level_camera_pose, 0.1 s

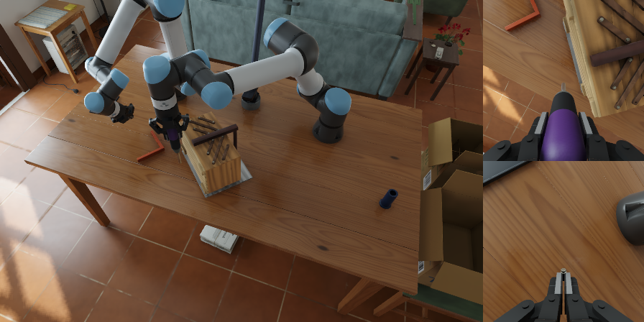R -532 1092 1093, 15 82 55, 81 -42 40, 2. L -237 838 750, 0 100 0, 98 0 18, 35. Camera 1169, 0 80 60, 100 0 0
R367773523515582555581458540002 L441710438500600500598500518035

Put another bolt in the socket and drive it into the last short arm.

R373772515523575561585454525000 L441711438500600500598500518026
